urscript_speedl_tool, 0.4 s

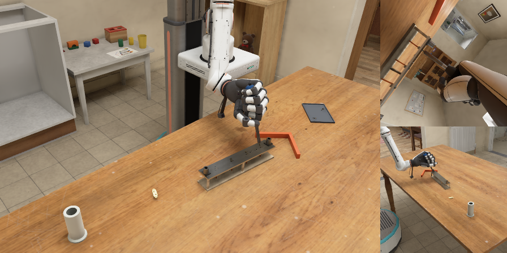R 179 535 866, -25 -8 -96, 96 -12 -24, 0, tips 49 92 145, 29 59 90, 8 56 92, -14 51 86, -30 48 82. Base. Camera 717, 1 55 84, 100 -1 0

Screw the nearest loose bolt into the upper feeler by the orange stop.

speedl(in_tool([0.013, 0.039, 0.030, -0.01, 0.23, -0.29]), a=5)
rq_move(255)
set_thumb([0.000, 0.000, 0.000])
set_index([0.000, 0.000, 0.000])
set_middle([0.000, 0.000, 0.000])
set_ring([0.000, 0.000, 0.000])
set_little([0.000, 0.000, 0.000])
set_base([0.000, 0.000, 0.000])
